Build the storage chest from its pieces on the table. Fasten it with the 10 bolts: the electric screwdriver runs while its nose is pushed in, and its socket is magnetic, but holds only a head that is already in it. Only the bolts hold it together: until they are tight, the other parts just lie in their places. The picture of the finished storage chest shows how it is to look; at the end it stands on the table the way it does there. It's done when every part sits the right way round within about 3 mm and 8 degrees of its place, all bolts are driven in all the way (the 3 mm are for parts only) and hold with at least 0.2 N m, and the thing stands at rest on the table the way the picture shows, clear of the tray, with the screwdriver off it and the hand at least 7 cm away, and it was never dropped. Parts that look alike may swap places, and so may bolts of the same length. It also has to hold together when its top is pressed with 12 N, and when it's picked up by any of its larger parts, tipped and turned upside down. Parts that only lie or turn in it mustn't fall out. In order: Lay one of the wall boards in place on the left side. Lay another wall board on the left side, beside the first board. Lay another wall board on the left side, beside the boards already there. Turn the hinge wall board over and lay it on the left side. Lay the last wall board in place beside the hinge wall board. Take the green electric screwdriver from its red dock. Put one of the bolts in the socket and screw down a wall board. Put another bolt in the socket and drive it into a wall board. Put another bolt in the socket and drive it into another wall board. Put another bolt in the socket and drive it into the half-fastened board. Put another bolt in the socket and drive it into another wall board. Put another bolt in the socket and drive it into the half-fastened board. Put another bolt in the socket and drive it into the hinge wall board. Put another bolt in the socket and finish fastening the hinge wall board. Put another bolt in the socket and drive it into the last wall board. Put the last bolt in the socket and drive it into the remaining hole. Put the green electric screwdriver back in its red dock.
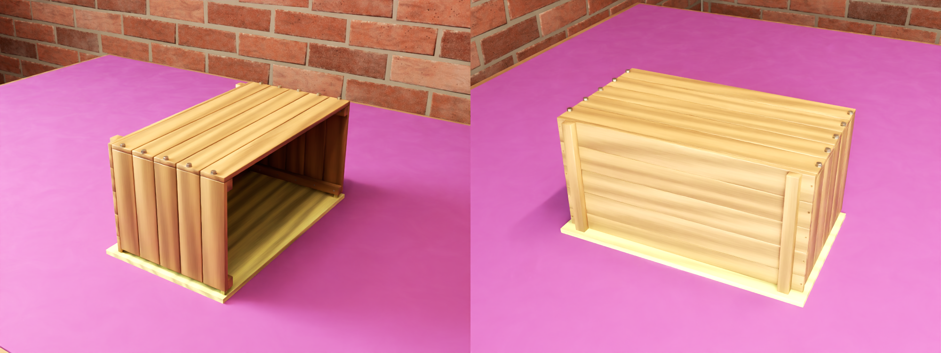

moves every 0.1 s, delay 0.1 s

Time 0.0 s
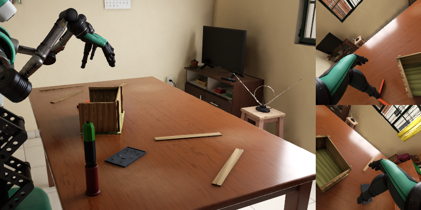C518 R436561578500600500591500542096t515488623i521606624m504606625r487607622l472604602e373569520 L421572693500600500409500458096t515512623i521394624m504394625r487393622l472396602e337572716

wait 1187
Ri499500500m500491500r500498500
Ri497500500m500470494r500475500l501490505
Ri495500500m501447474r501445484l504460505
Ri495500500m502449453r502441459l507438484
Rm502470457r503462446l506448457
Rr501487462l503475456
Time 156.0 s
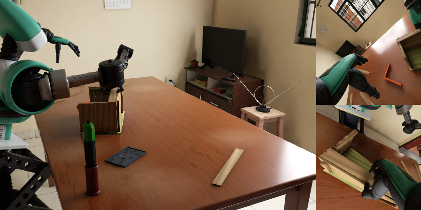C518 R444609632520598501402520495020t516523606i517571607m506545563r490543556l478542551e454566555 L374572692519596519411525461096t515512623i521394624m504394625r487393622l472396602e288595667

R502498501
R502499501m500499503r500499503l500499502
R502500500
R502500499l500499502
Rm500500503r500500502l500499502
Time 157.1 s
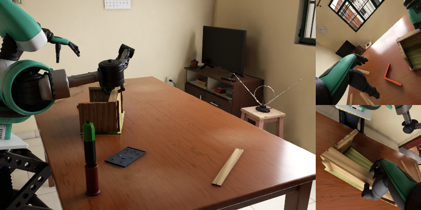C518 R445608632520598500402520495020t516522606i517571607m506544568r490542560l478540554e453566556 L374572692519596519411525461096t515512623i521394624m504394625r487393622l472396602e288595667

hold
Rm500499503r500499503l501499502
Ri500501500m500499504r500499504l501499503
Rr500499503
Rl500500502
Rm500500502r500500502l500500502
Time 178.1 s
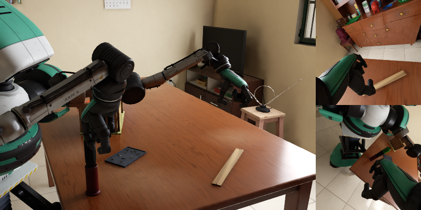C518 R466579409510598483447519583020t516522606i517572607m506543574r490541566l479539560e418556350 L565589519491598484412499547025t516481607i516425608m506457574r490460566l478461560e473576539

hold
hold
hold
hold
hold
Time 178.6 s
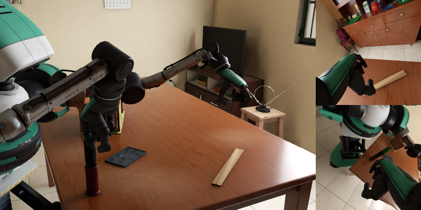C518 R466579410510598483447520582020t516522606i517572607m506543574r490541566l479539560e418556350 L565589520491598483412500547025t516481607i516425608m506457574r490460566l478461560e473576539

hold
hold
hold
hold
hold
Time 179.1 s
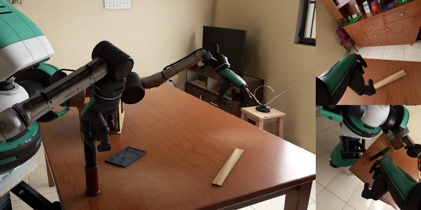C518 R465579411510598483447520582020t516522606i517572607m506543574r490541566l479539560e418556350 L564588520491598483412500547025t516481607i516425608m506457574r490460566l478461560e472576539

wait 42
L500501500
L500508500
L500517499
L500530500
L500542500
L500550499
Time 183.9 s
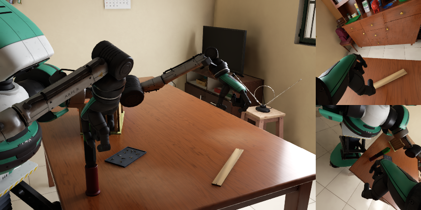C518 R465579411510598483447520582020t516522606i517572607m506543574r490541566l479539560e418556350 L564595520491598483412500547025t516481607i516425608m506457574r490460566l478461560e472580541

L501553498
L501555498
L501556499
L501553498
L501548498
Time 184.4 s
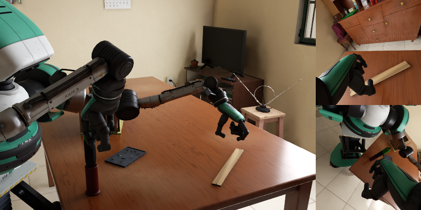C518 R465579411510598483447520582020t516522606i517572607m506543574r490541566l479539560e418556350 L565623519491598483412500547025t516481607i516425608m506457574r490460566l478461560e468594542

L500536498
L499524499501499499500
L499511499
hold
hold
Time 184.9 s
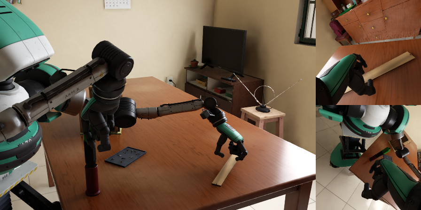C518 R465579411510598483447520582020t516522606i517572607m506543574r490541566l479539560e418556350 L565640519492598484411500546025t516481607i516425608m506457574r490460566l478461560e466601541

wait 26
L500502500
L499508500499500501500
L498512499
L498511499
L499508500
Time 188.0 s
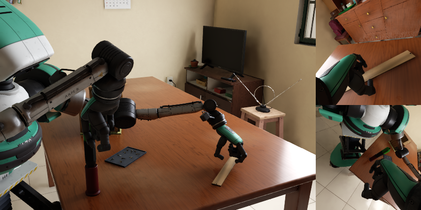C518 R465579411510598483447520582020t516522606i517572607m506543574r490541566l479539560e418556350 L565643518491598483411500546025t516481607i516425608m506457574r490460566l478461560e465602541

L500506500
L500504500
hold
hold
hold
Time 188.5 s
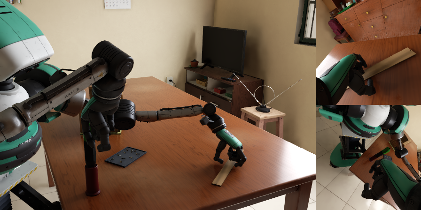C518 R465579411510598483447520582020t516522606i517572607m506543574r490541566l479539560e418556350 L565646518491598483411500546025t516481607i516425608m506457574r490460566l478461560e465603540

hold
hold
hold
hold
hold
L499500500
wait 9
L500500500
L500501500
L500501500
L500501500
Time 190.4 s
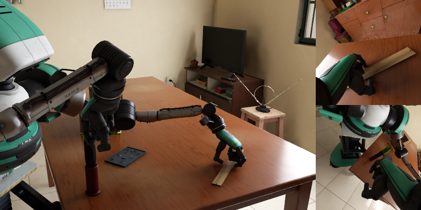C518 R465579411510598483447520582020t516522606i517572607m506543574r490541566l479539560e418556350 L564646518491598483411500546025t516481607i516425608m506457574r490460566l478461560e465603540

hold
hold
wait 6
L500501500
hold
hold
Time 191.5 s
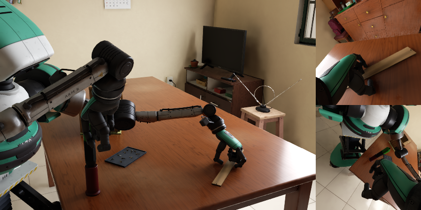C518 R465579411510598483447520582020t516522606i517572607m506543574r490541566l479539560e418556350 L565647518491598483411500546025t516481607i516425608m506457574r490460566l478461560e465603540

Li500499500
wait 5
L499500500t500501500
L499500501
L499500501
Li500500499
hold
hold
Li500500501
Lt499500500i500500501
hold
hold
Lt500499500i500501500
hold
Lt501495499i501505498m500500499r500500498l500500499
Lt501492498i501508497m500500497r500500497l501500497
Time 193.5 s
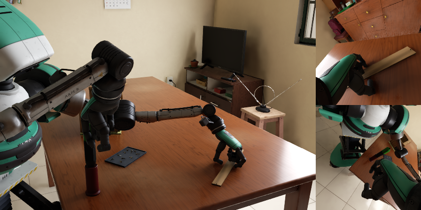C518 R465579411510598483447520582020t516522606i517572607m506543574r490541566l479539560e418556350 L564647519491598483411500546026t516481606i516425608m506457574r490460566l478461560e465603540

Lt501490498i501509497r500500497
Li501507499m500500497r500500497l501499497
Lt501493499i501506500m500500497r500500497l501499497
Li501506499m500500497r500500497
Lt501492498i501507498m500500497r500500497l500500498
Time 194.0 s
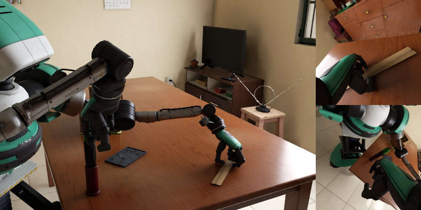C518 R465579411511598483447520582020t516522606i517572607m506543574r490541566l479539560e418556350 L564647519491598483411500546015t517475606i517432606m506456570r490460562l479460556e465603540

Lt500491497i501509497m500500497r500500497l500500498
Lm500500497l500500498
Lm500500497r500499498l500499498
Lt501491497m500500497
Lm500499498r500499499l500499499
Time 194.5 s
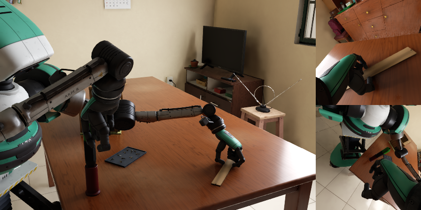C518 R465579411510598483447520582020t516522606i517572607m506543574r490541566l479539560e418556350 L564647519491598483411500546015t517474606i517432607m506456565r490460558l479460552e465603540

Lr500499499l500499499
Lm500499499
Lr499499499
Lr499499499
hold
Lr500498499
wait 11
L500498500
L500490500
L500481500
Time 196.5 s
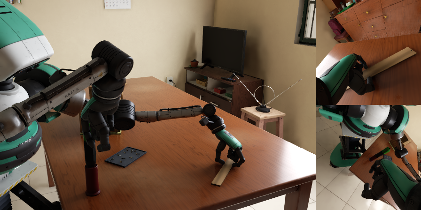C518 R465579411510598483447520582020t516522606i517572607m506543574r490541566l479539560e418556350 L564647519491598483411500546016t517474607i517432607m506455563r490457556l478458551e465603540

L499472500
L499466499
L499459499
L499454499e504483506
L499448499t500491496
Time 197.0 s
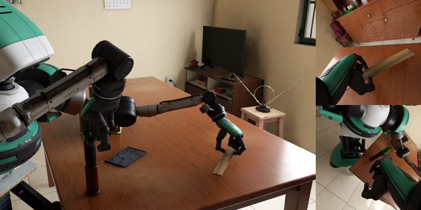C518 R465579411510598483447520582020t516522606i517572607m506543574r490541566l479539560e418556350 L564632518491598483411500546016t517474607i517432607m506455563r490457556l478458551e466599542

L499447500
L498447501
L498449502
L499448502
L500448501
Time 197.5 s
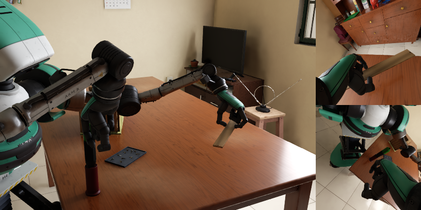C518 R465579411510598483447520582020t516522606i517572607m506543574r490541566l479539560e418556350 L563606519491598483411500546016t517474607i517432607m506455563r490457556l478458551e469588543

L501450499
L501458498
L500470499
L499483500
hold
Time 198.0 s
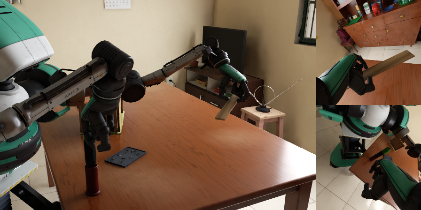C518 R465579411510598483447520582020t516522606i517572607m506543574r490541566l479539560e418556350 L564583518491598483411500546016t517474607i517432607m506455563r490457556l478458551e473573538

hold
hold
L500499500
hold
hold
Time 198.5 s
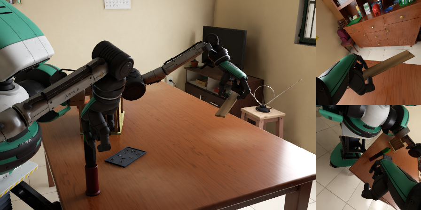C518 R465579411510598483447520582020t516522606i517572607m506543574r490541566l479539560e418556350 L564581519491598483411500546016t517474607i517432607m506455563r490457556l478458551e473572537

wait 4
B499501500
B497504500
B494507500
B492510500
B489512500
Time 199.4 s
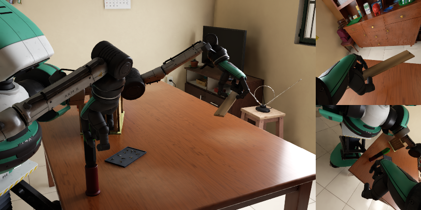C518 R465579413510598483447520582020t516522606i517572607m506543574r490541566l479539560e418556352 L563581521491598483411500546016t517474607i517432607m506455563r490457556l478458551e473572539

B487515500
B485518500
B483521500
B480523500
B478525500
